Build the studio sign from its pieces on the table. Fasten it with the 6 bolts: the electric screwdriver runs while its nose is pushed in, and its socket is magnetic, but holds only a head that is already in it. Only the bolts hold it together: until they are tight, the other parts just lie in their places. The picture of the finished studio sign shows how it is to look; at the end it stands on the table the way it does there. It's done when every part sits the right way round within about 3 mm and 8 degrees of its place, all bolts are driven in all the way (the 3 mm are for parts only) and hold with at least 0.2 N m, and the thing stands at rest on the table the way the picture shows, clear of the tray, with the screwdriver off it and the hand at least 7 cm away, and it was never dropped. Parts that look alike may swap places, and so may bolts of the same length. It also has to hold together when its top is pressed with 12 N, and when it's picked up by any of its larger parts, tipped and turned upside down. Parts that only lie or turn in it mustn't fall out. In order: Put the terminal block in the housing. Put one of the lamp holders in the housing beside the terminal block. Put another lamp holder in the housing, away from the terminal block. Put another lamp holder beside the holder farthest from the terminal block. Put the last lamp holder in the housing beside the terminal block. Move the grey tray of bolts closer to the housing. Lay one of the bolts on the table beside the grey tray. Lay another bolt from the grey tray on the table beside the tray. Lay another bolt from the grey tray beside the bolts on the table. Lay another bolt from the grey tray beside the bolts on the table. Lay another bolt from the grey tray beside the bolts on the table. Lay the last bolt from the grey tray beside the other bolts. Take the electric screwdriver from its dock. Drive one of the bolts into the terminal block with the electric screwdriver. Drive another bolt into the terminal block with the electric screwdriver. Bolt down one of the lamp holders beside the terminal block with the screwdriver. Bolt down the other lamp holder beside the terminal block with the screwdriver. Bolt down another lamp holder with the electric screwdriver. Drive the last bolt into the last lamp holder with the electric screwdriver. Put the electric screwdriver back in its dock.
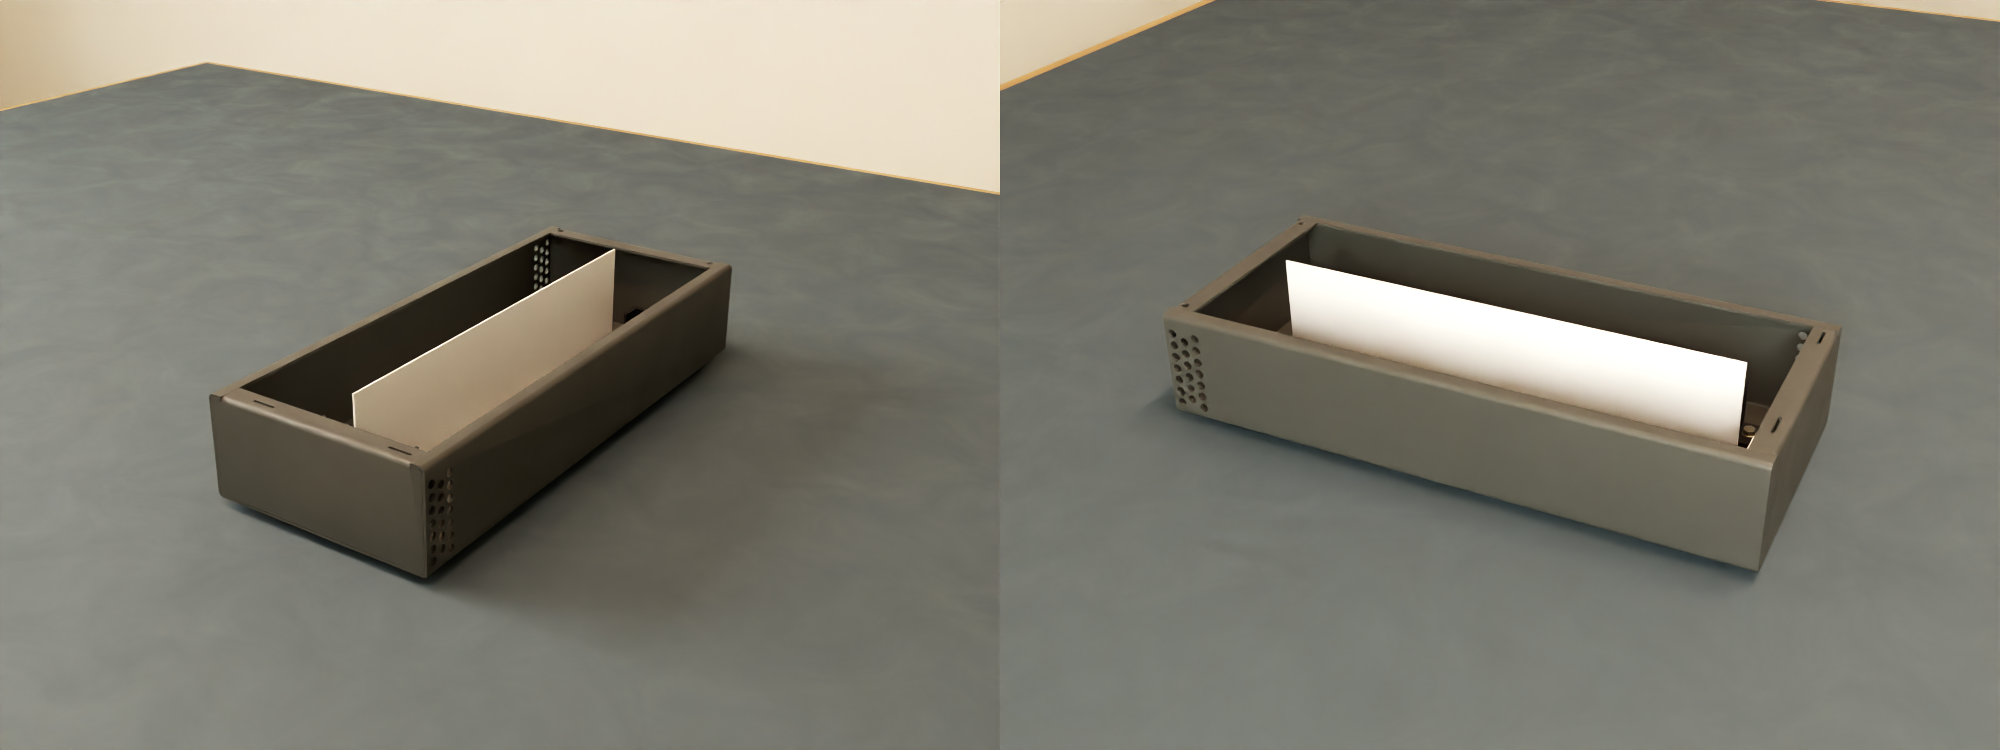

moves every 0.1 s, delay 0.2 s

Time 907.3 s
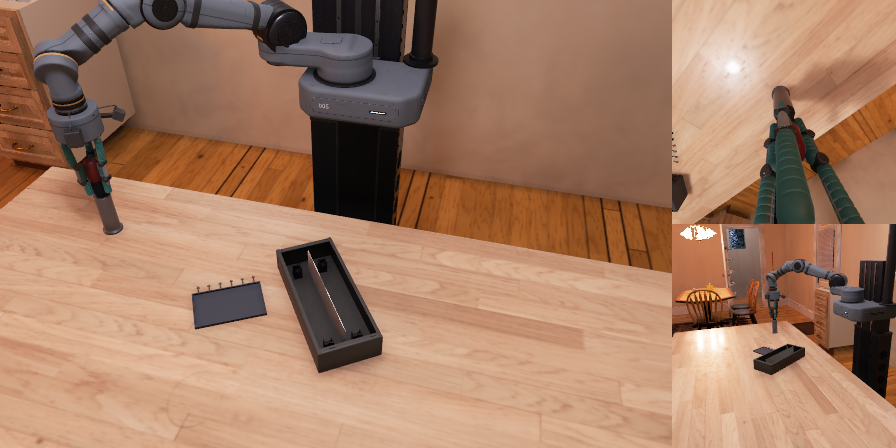C540 R361688512500600500404500527031e409594541

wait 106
R499498500
R499495500
R499489500
R500483500
R501478500
R501473501
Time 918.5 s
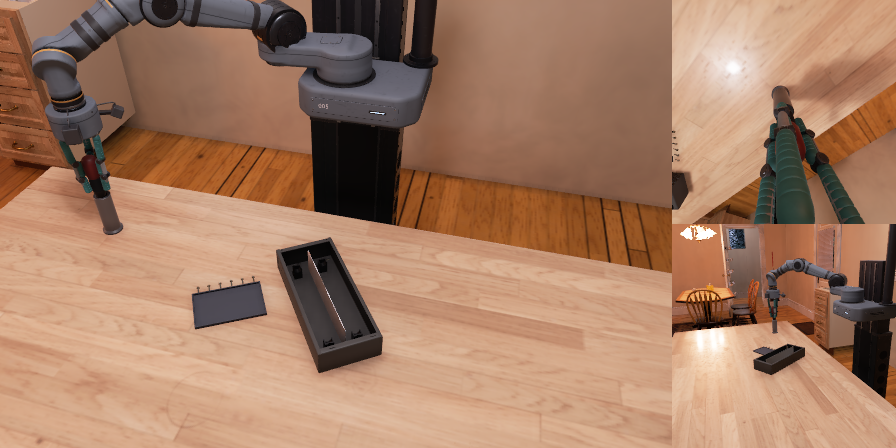C540 R361684512500600500404500527031e409592542

R500469500
R499466500
R501463499
R503463499500501499500e504489501
R503467499498503498500
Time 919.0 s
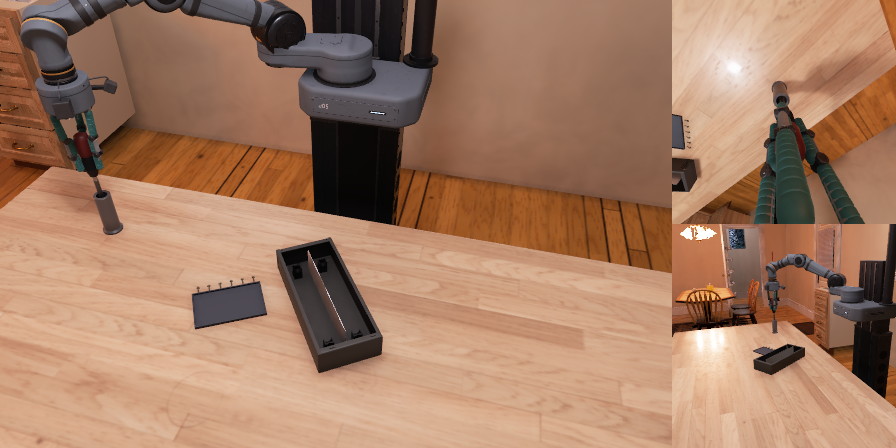C540 R361670512500600500404500527031e411586542

R504475499496506495500
R507486499492511490500
R512498497490516486500
R516510497488521482500
R519518495487525479500
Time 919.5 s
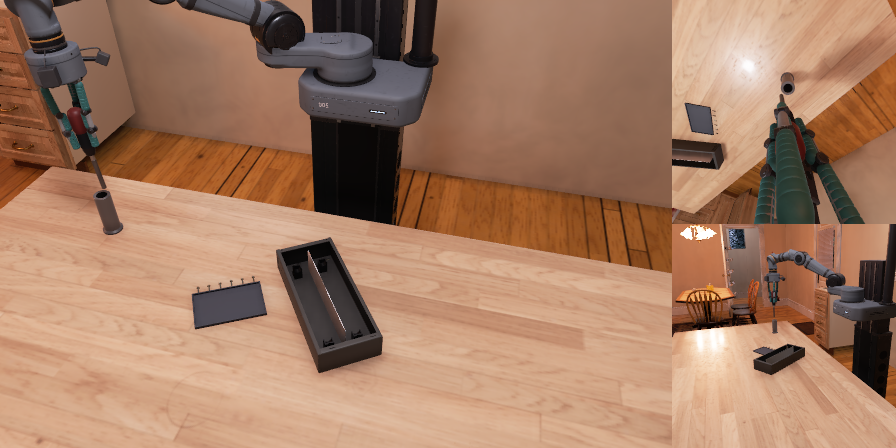C540 R364657511509599491408512538031e410582544

R522523495487528477500
R525527496488529476500
R529530497489530475500
R533531497490530474500
R537533495490530474500
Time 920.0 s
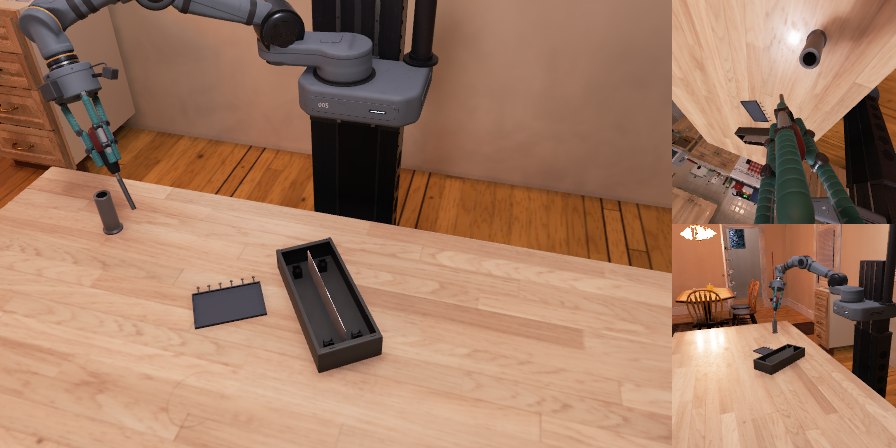C540 R377670508537581455455558568031e403590558

R540534494490529475500
R542536496490527477500
R542537497490525478500e491526514
R541538495489523478500
R538537492490520480500
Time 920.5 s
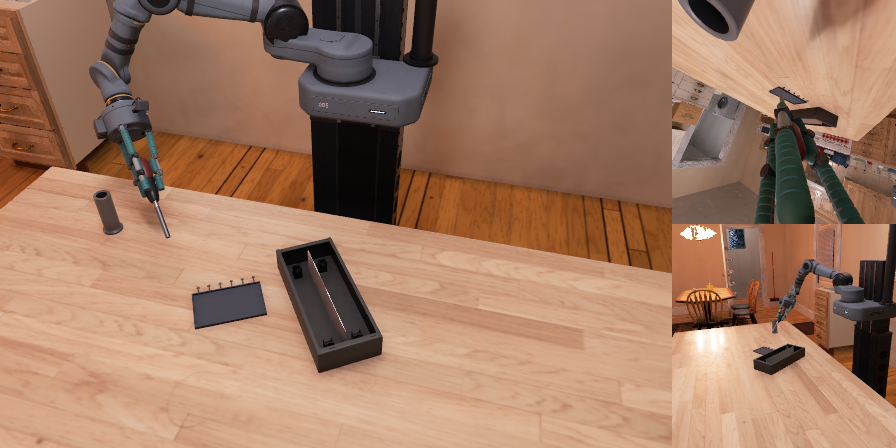C540 R396687506536555424515576563031e402596568

R532535492491515484500
R527531492493511488500
R519525491495506492500
R512518490498503495500
R505511493
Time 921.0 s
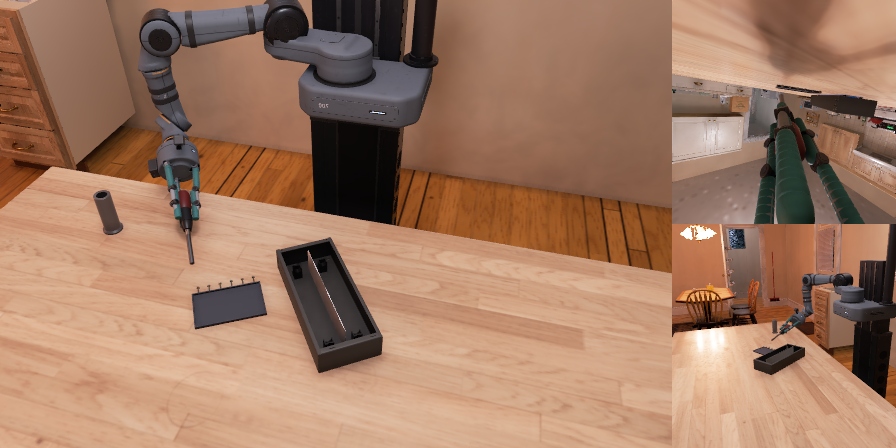C540 R413706501523529407555575537031e397625570

R503505497
R501501499500500500500
hold
hold
hold
hold
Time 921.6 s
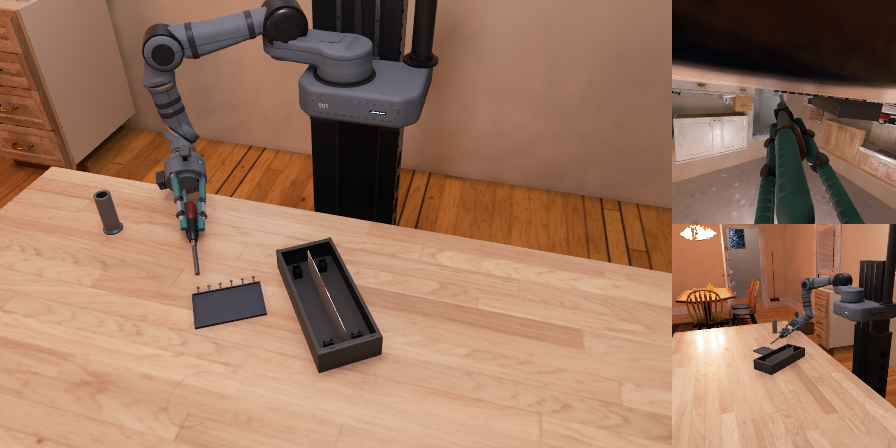C540 R415709498523529407557574537031e398629567

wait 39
R501500500
R501500499
R501500498
R501501496
R501502495
R501503493
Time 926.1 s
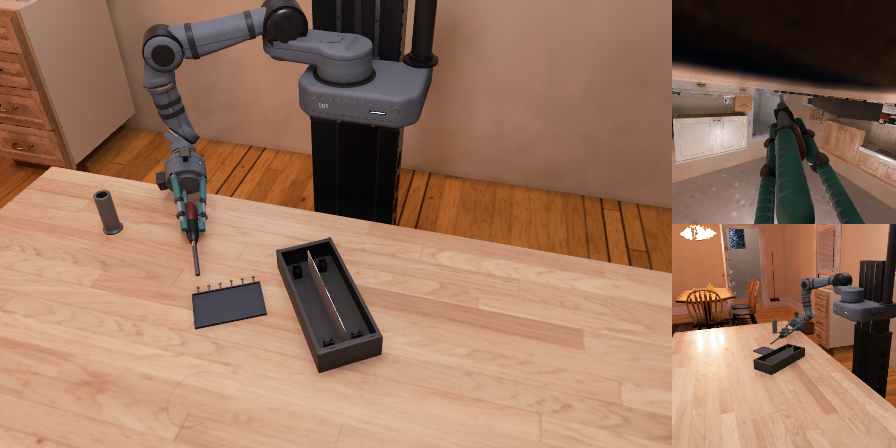C540 R415709498523529407557573537031e398629566

R500504492
R500504493
R501503495
R501501497
hold
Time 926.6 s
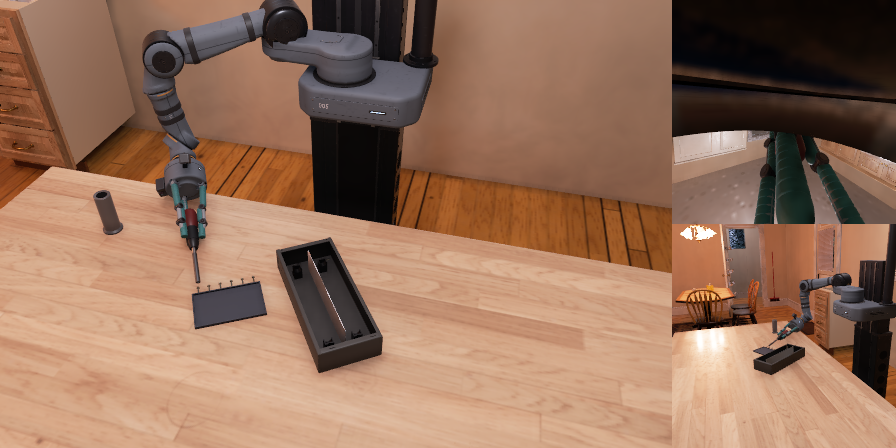C540 R415711494523528407557573536031e398631563

R500500499
hold
hold
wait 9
R500500500501500499500
R500500500502502496500
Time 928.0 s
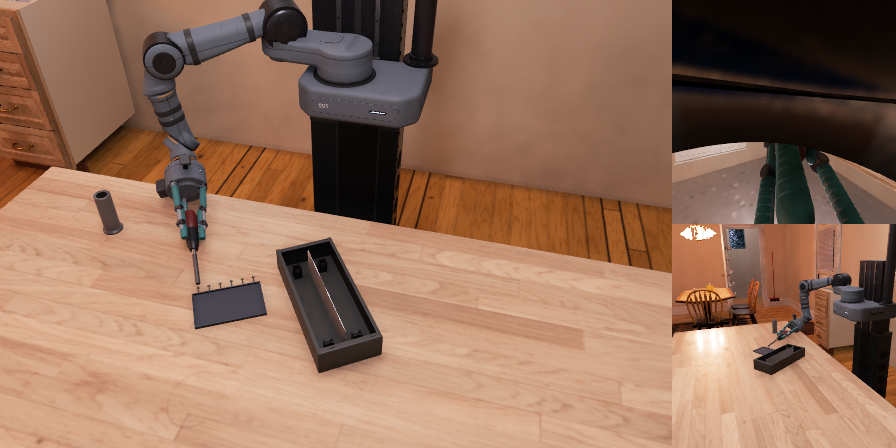C540 R415712494523528407557574536031e399632562

R500499500503503491500
R500499499505504486500
R500499499505505484500
R501500499505505485500
R500500499504504487500
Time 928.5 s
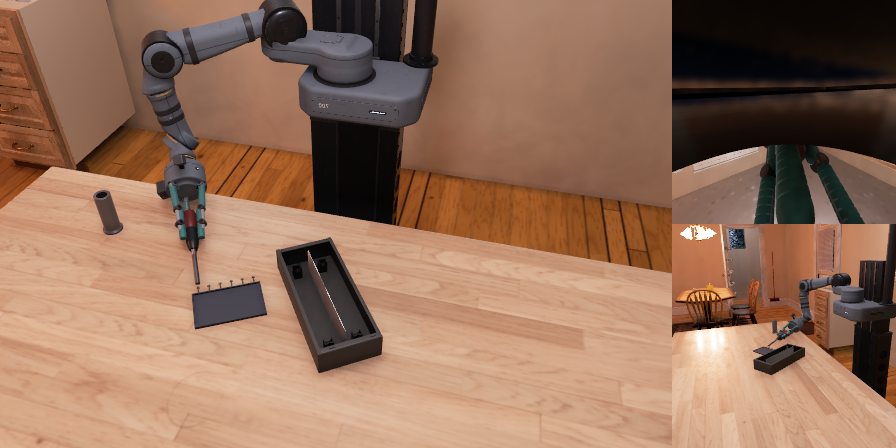C540 R415711493523529407572559536031e398631562

R500500500503502492500
R501500500
hold
R501500500501500500500
hold
